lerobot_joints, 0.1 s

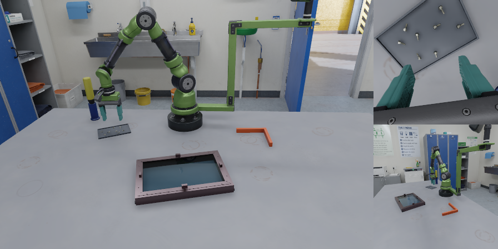R joints 54 22 -29 121 4 47 68, 62 -340 57, 0 0 -100, 9 -100 0, 68. Camera 1145 189 581, -88 -14 -45, -14 99 -4
{"j1.pos": 53.8, "j2.pos": 22.2, "j3.pos": -29.4, "j4.pos": 121.2, "j5.pos": 4.5, "j6.pos": 47.0, "j7.pos": 68.1, "grip.pos": 72}

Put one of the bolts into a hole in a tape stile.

{"j1.pos": 54.0, "j2.pos": 22.9, "j3.pos": -30.0, "j4.pos": 121.5, "j5.pos": 5.8, "j6.pos": 46.3, "j7.pos": 67.7, "grip.pos": 30}
